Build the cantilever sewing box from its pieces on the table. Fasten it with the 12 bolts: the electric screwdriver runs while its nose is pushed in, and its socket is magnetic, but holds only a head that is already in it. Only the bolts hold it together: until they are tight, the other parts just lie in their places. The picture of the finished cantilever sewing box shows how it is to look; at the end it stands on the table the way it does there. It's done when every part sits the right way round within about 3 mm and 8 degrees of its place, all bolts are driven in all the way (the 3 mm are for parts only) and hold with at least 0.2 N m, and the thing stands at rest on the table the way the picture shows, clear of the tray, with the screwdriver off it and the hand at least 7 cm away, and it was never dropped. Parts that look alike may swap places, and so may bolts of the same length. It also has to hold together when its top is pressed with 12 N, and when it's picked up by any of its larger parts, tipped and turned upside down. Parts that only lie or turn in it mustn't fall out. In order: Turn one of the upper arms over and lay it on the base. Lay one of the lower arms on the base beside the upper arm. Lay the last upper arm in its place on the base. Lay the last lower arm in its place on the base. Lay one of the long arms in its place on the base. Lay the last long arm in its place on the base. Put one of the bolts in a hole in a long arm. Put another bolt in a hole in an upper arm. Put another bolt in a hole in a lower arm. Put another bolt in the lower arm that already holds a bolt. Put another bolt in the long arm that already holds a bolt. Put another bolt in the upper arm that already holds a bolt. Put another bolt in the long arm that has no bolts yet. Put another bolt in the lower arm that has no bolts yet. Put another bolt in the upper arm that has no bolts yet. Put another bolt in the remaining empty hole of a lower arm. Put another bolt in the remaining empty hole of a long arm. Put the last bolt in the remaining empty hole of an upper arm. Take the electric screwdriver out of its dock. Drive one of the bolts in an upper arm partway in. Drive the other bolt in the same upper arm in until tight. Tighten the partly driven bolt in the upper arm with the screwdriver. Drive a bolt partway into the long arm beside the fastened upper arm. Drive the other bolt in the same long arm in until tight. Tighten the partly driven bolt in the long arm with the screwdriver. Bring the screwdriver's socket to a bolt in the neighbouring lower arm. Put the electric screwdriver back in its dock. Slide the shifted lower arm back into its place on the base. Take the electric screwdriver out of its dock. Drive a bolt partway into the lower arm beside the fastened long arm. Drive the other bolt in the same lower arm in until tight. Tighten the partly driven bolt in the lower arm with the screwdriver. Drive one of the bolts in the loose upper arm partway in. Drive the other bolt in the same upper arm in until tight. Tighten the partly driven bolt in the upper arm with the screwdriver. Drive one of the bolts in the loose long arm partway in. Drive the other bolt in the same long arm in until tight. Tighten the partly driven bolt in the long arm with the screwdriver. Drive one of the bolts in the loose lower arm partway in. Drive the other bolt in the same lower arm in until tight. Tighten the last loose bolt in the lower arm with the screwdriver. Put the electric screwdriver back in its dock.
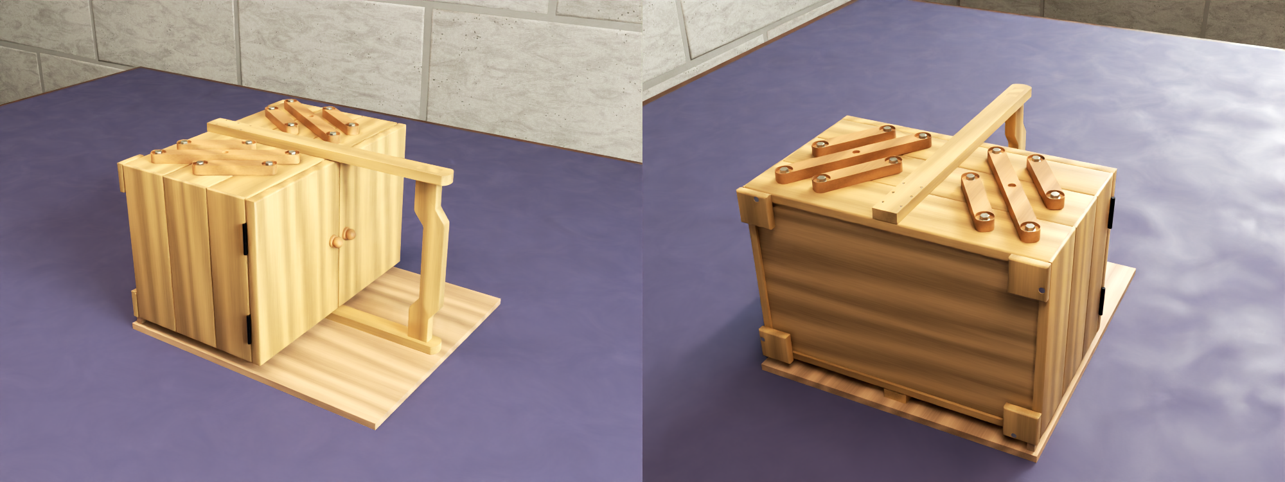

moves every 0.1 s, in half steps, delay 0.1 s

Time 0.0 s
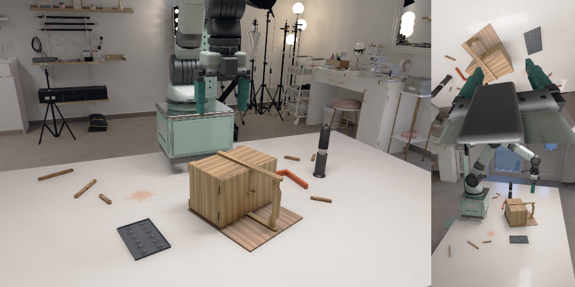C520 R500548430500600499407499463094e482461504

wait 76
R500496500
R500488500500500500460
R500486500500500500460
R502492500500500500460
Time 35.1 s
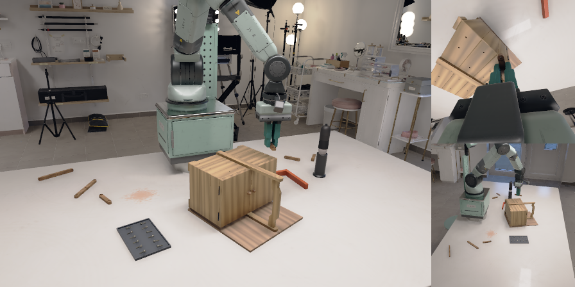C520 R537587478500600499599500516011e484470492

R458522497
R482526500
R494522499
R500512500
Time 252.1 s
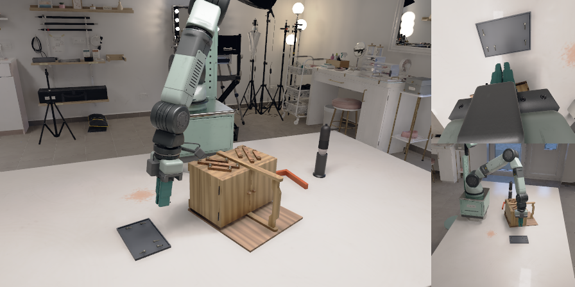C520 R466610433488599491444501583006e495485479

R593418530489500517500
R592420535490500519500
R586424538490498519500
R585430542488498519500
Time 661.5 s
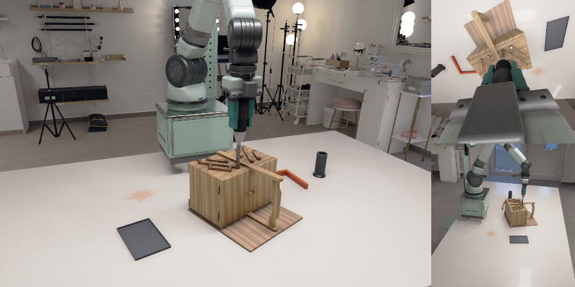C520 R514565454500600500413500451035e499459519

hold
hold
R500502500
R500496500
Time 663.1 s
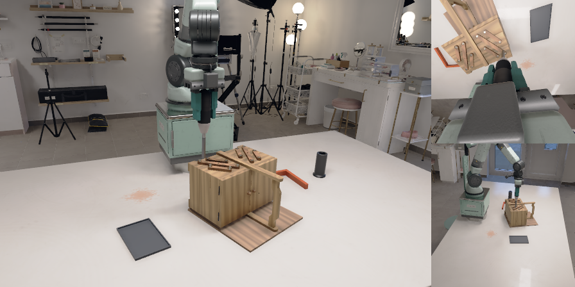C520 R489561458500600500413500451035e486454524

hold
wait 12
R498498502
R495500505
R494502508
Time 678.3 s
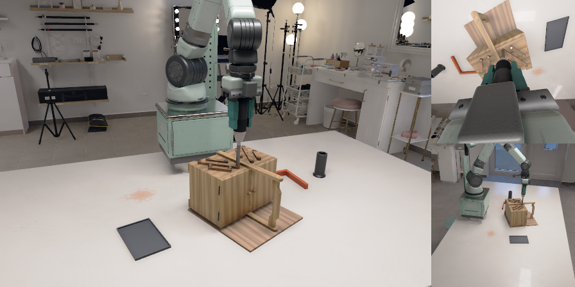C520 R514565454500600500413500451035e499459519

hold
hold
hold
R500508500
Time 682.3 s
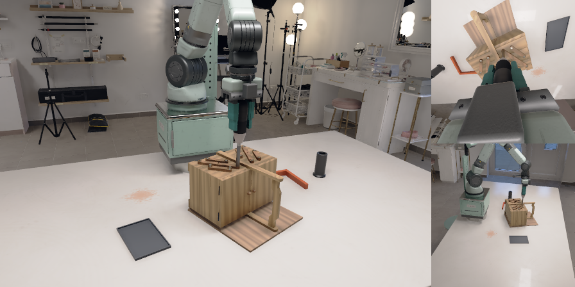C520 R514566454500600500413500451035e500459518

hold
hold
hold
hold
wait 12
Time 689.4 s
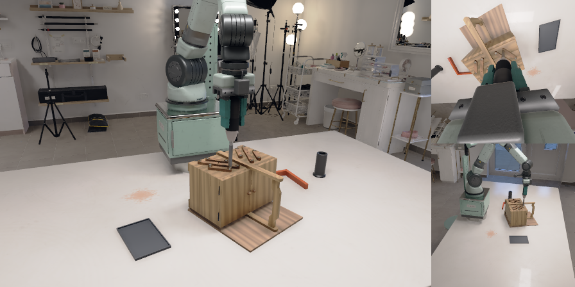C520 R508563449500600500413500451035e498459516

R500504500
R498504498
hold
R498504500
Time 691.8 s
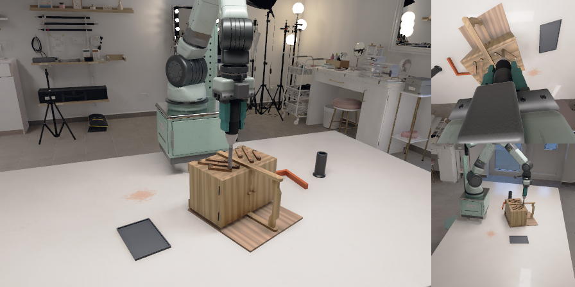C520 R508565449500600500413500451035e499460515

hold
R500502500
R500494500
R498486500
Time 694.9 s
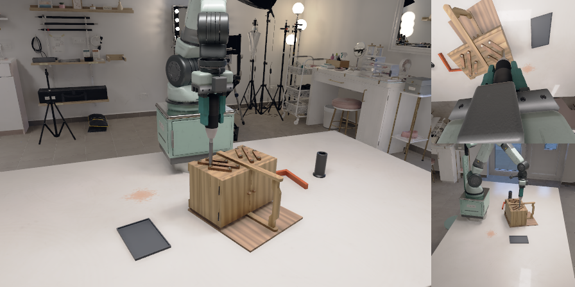C520 R494562451500600500413500451035e492457518

hold
R500500500
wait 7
R500500500
R500504500
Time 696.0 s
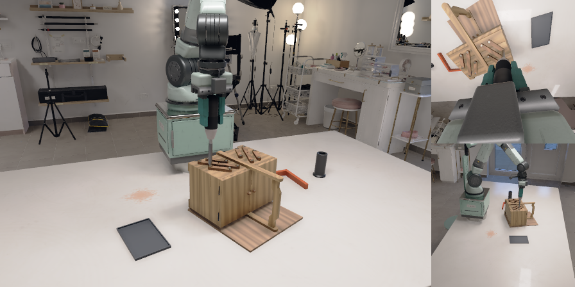C520 R494563452500600500413500451035e492457518

R500504500
R500502500
hold
hold
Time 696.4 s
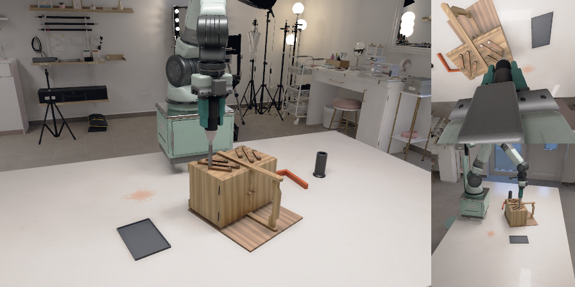C520 R494564452500600500413500451035e492457518

R500498502
R500500502
R500504500
R500508500
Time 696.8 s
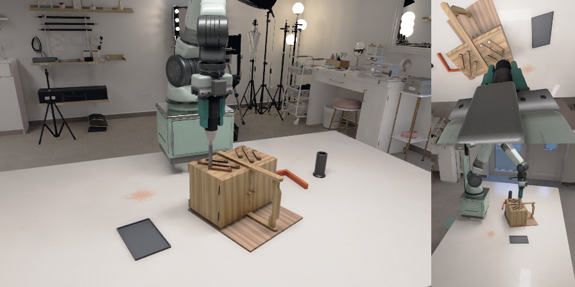C520 R494564452500600500413500451035e492457518

R500510500
hold
hold
R500506500
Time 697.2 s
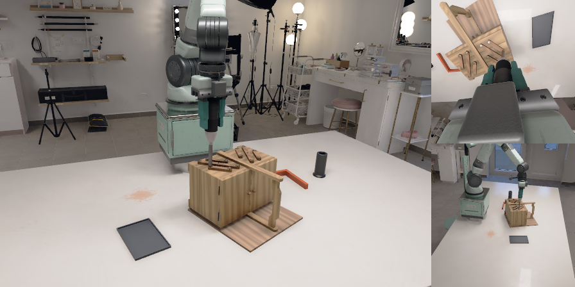C520 R494564452500600500413500451035e492457517

hold
hold
hold
R500506500
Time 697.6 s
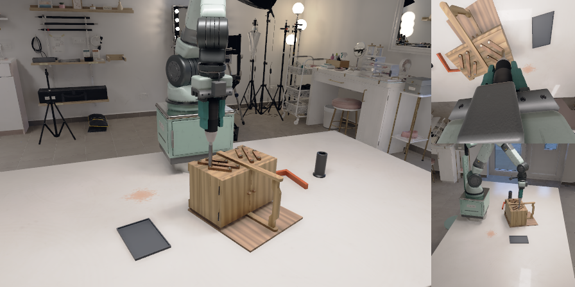C520 R494564452500600500413500451035e492457517

hold
hold
hold
R500506500
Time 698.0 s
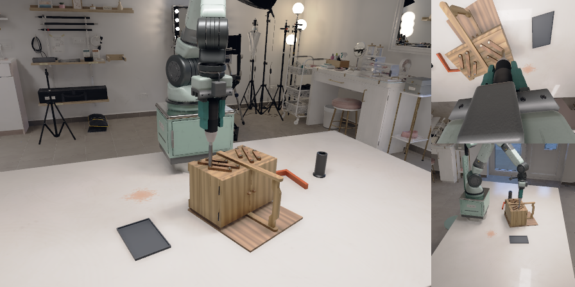C520 R494565452500600500413500451035e492457517

hold
hold
hold
hold
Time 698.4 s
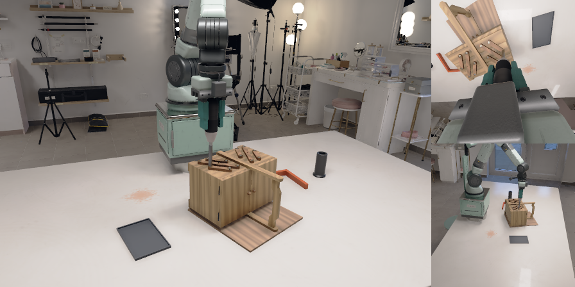C520 R494565452500600500413500451035e492457517

hold
R500506500
R500508500
hold
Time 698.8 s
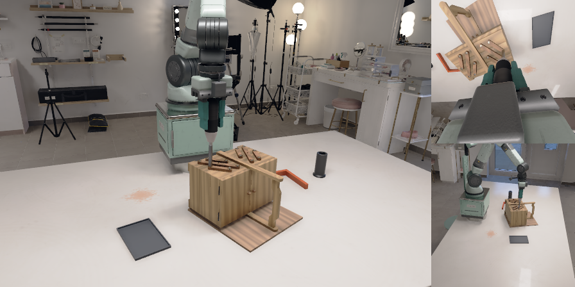C520 R494565452500600500413500451035e493457517

R500508498
hold
R500506500
hold
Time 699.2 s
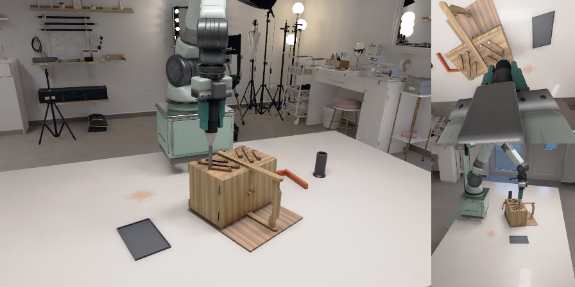C520 R494565452500600501413500451035e493458517

hold
hold
hold
hold
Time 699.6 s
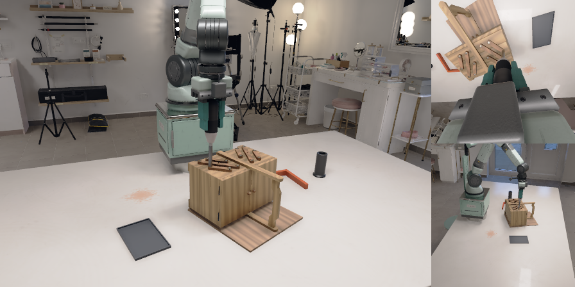C520 R494565452500600500413500451035e493458517

R500508500
hold
hold
hold
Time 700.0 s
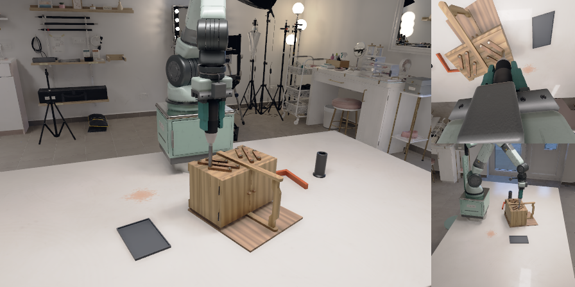C520 R494565452500600500413500451035e493458517

hold
hold
hold
R500508498
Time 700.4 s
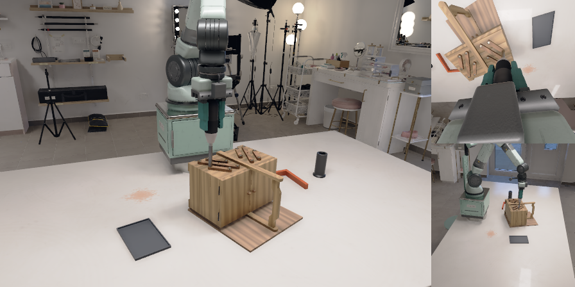C520 R494565452500600500413500451035e493458517

hold
hold
hold
hold
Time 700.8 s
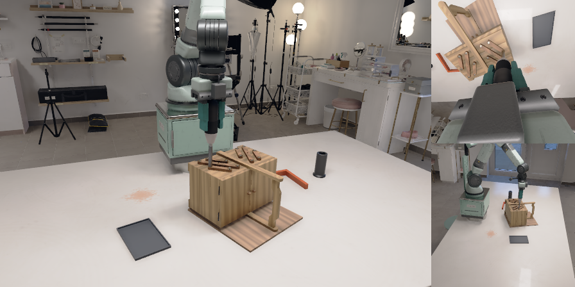C520 R494566452500600501413501451035e493458516

hold
hold
hold
hold
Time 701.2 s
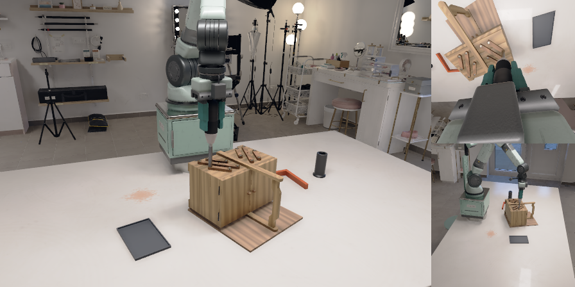C520 R494566452500600501413501451035e493458516

hold
hold
R500508500
hold
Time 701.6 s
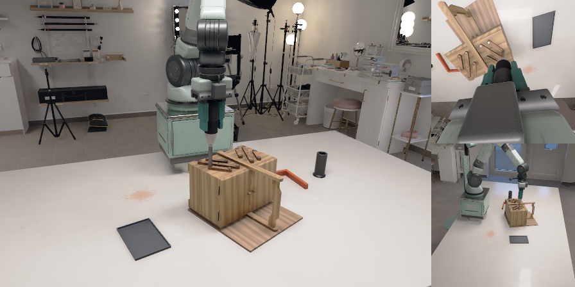C520 R494566452500600501413501451035e493458516

hold
hold
hold
hold
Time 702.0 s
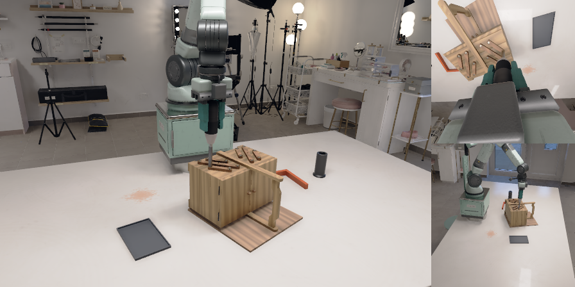C520 R494566452500600500413500450035e493458516

hold
hold
hold
hold
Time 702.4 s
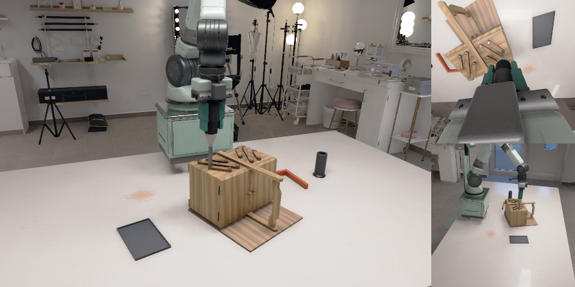C520 R494566452500600500413500451035e493458516

hold
hold
hold
R500502498
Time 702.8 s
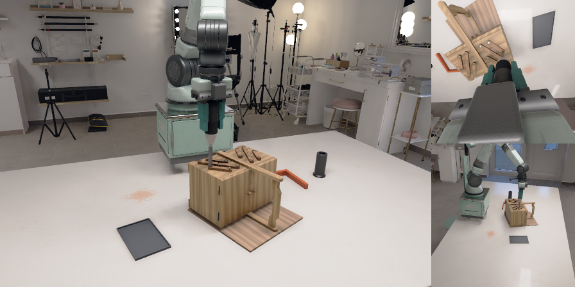C520 R494566452500600500413500451035e493458516

R500494498
R500482498
R502470500
R517468492
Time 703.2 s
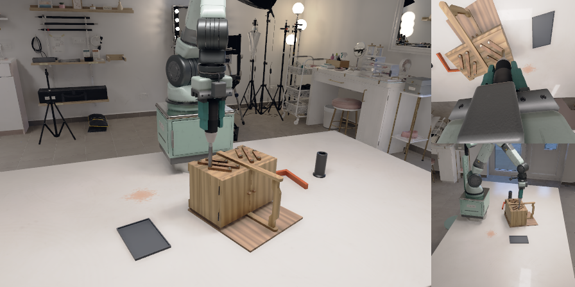C520 R494565452500600500413500451035e492457517

R535482484
R552494478
R564498475
R553500480
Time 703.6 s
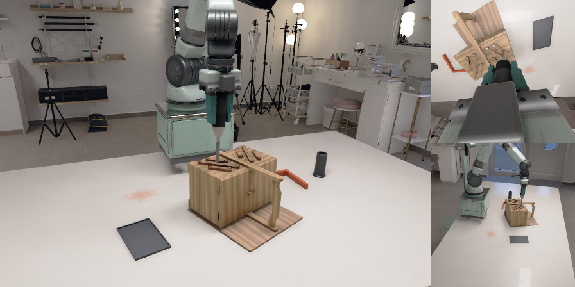C520 R501560449500600500413500451035e494458517

R534500488
R517498494
hold
hold
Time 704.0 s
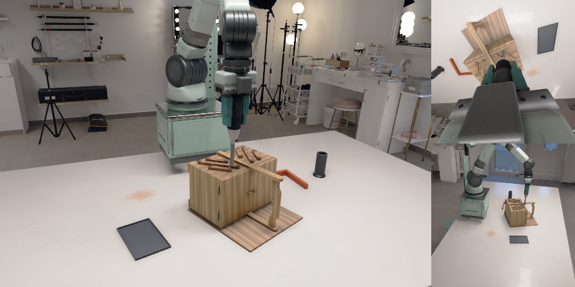C520 R509560446500600500413500451035e499460515

hold
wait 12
R498500502
R497502505e507500503
R497504507
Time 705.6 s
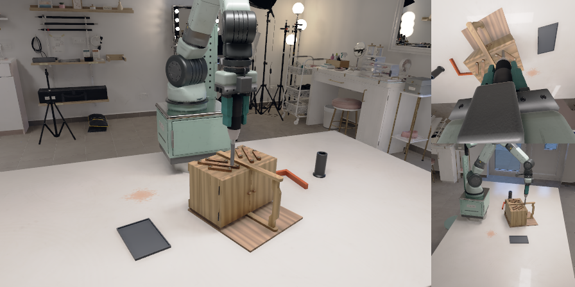C520 R509561446500600500413500451035e498460515

R498506509
R496504509
R496504509
R495504507
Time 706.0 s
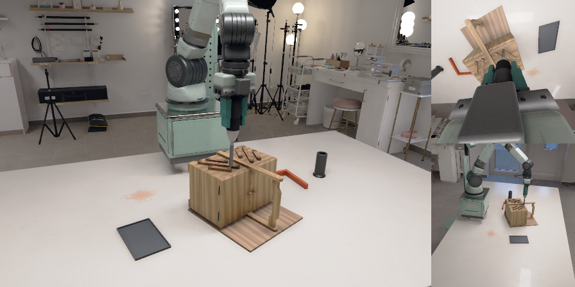C520 R508562448500600500413500451035e499460516

R497506505
R498504502
R500504500
R500504500
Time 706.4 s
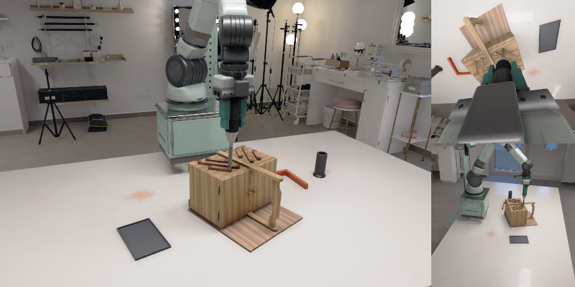C520 R508563449500600500413500451035e499460516

R500504500
R500506500
R500506500
R500510500
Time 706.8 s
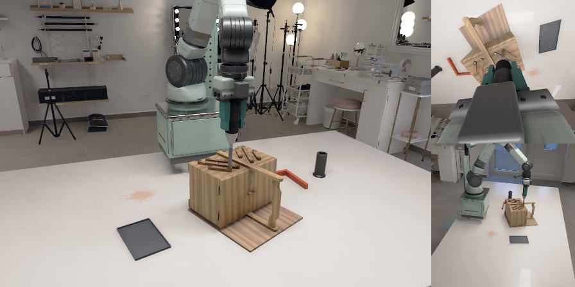C520 R508564449500600500413500451035e499460516

R500512500
hold
hold
hold
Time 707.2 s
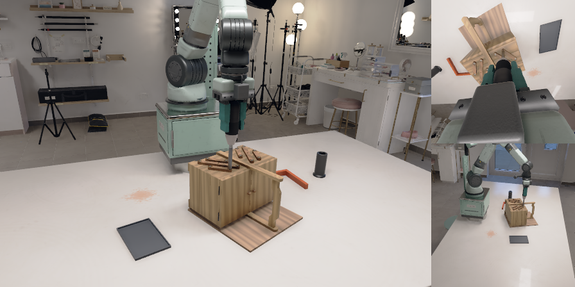C520 R508565449500600500413500451035e499460515

R500508500
hold
hold
hold
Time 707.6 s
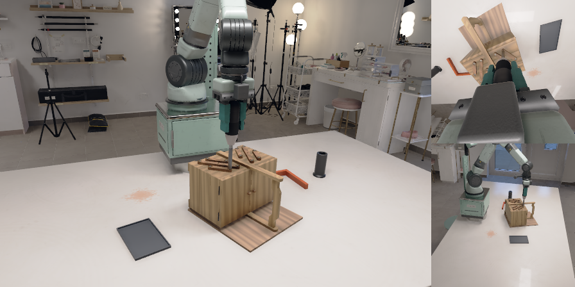C520 R508565449500600500413500451035e499460515

hold
hold
hold
R500508500
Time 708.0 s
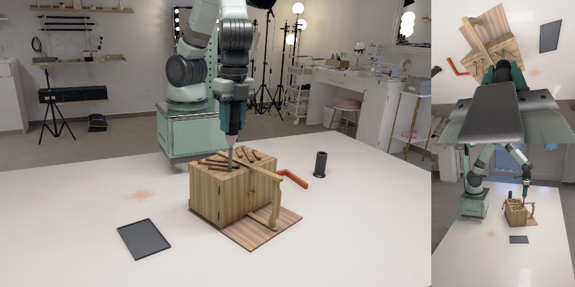C520 R508565449500600500413500451035e499460515

hold
hold
hold
hold
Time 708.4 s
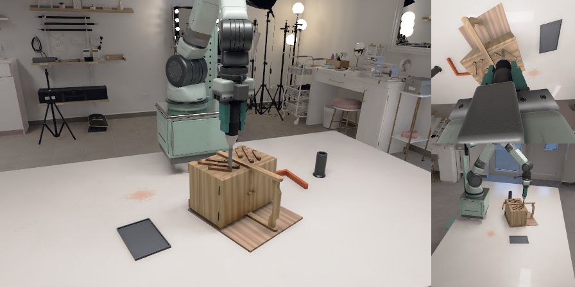C520 R508565449500600500413500451035e500460515

R500508500
hold
hold
hold
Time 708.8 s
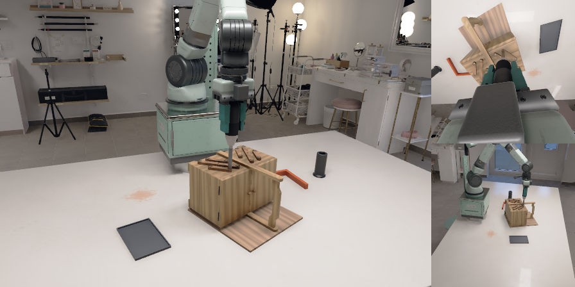C520 R508566449500600500413500451035e500461515

hold
R500508500
hold
hold
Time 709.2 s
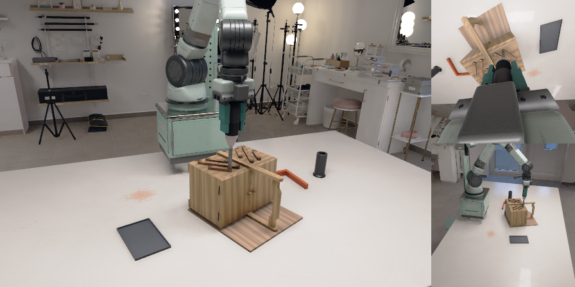C520 R508566449500600500413500451035e500461515

hold
hold
hold
hold
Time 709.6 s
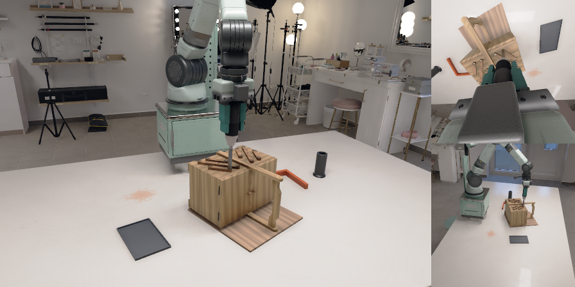C520 R508566449500600500413500451035e500461515

R500508500
hold
hold
hold
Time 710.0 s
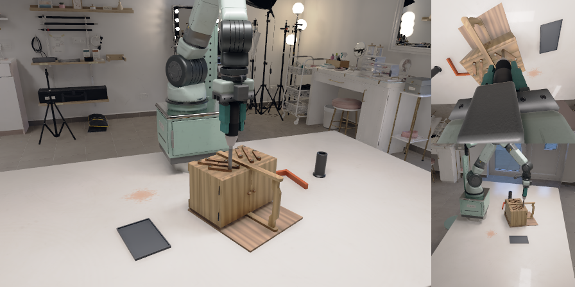C520 R508566449500600500413500451035e500461515

hold
hold
hold
hold
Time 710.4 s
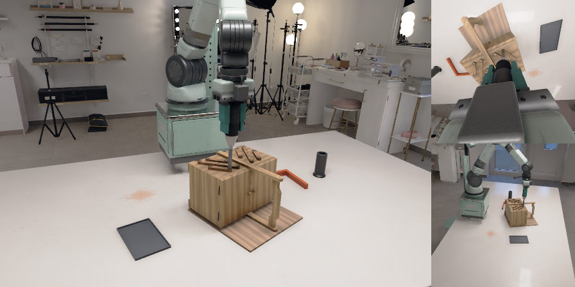C520 R508566449500600500413500451035e500461515

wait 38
R500502500
R500496500
R502484500
R504468501500498500500
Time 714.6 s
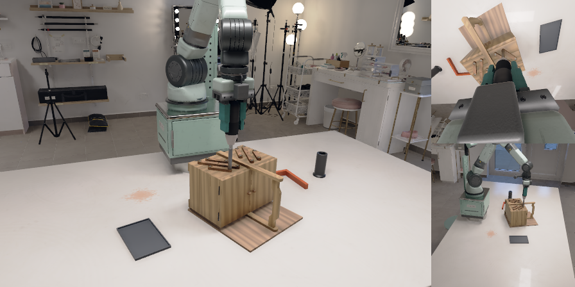C520 R508565449500600500413500451035e499460515

R517462502500496500500
R534476505500492500500
R556490512500484500500
R576496520500478500500
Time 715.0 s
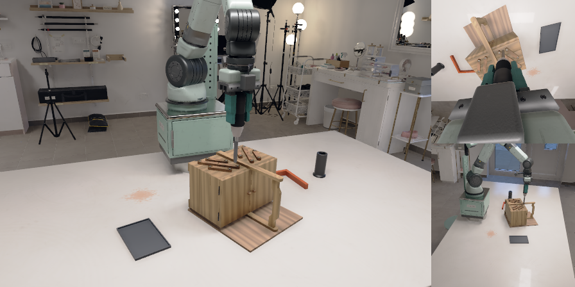C520 R515559450500600500416500445035e499459518

R586498528500476498500
R591498533500476498500
R592498535500476498500
R591498539500476500500
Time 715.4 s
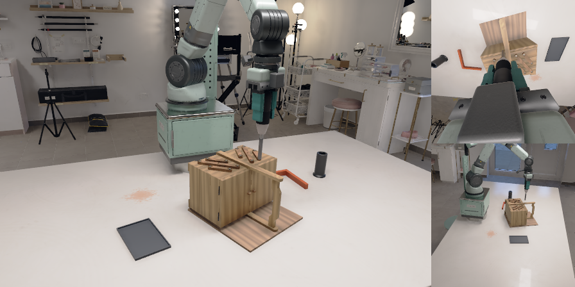C520 R531559455501600500426500433035e503460520

R585498542500476500500e529508520
R587498550500476500500
R579498552500476498500
R581498558500476498500
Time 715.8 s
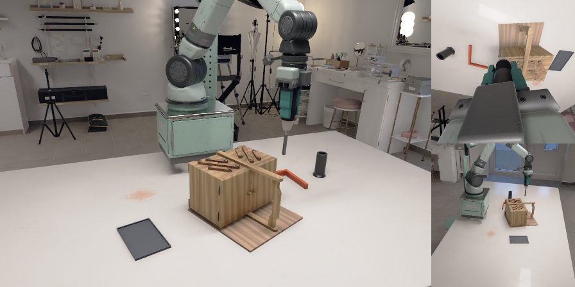C520 R550559465501600500439500421035e509461524

R579498562500476498500
R576498565500476500500
R575496569500476500500
R571498572500476500500
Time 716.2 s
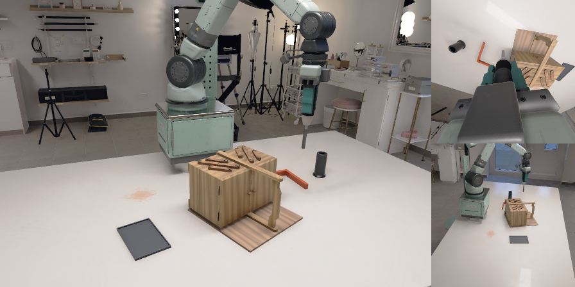C520 R566559478501600499454500411035e513462528

R571498580500474498500
R566500584500476498500
R560500585500476498500e522508534
R559500589502476500500
